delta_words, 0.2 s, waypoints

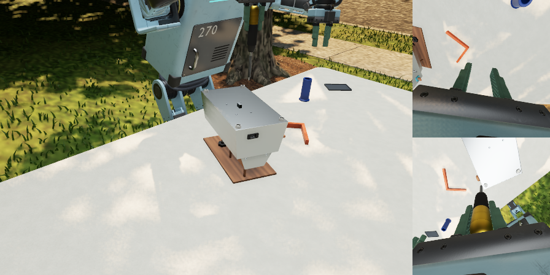R 150 222 1074, 1 100 3, -99 1 -15, 31. L 437 322 1268, -1 98 -21, 94 8 32, 38. Base. Camera 620, 1 51 86, 100 -1 0

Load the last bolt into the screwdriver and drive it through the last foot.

R left 15 down 1 away 5 tipnear 1 cw 2 tipleft 1 close 31 L right 33 up 14 away 23 tipaway 9 ccw 9 tipleft 1 B500501500
